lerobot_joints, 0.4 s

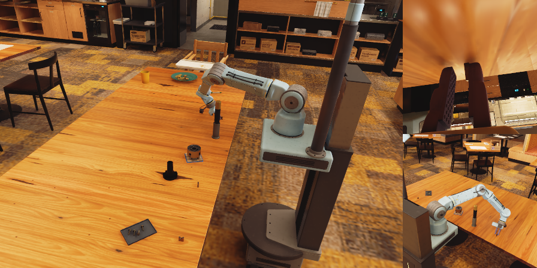R joints 13 80 -39 74 -1 76 107, 461 -343 17, -57 -4 -82, 7 -100 0, 16. Torso joints 585. Base. Camera 224 1409 881, 17 -85 -49, -97 -22 4
{"j1.pos": 12.7, "j2.pos": 79.7, "j3.pos": -39.4, "j4.pos": 73.6, "j5.pos": -0.6, "j6.pos": 76.0, "j7.pos": 107.4, "grip.pos": 22, "t1.pos": 584.5, "forward.pos": 0.0, "left.pos": 0.0, "turn_left.pos": 0.0}

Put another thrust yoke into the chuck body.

{"j1.pos": 12.8, "j2.pos": 79.8, "j3.pos": -39.4, "j4.pos": 73.4, "j5.pos": -0.5, "j6.pos": 76.3, "j7.pos": 107.6, "grip.pos": 0, "t1.pos": 584.5, "forward.pos": 0.0, "left.pos": 0.3, "turn_left.pos": 0.0}
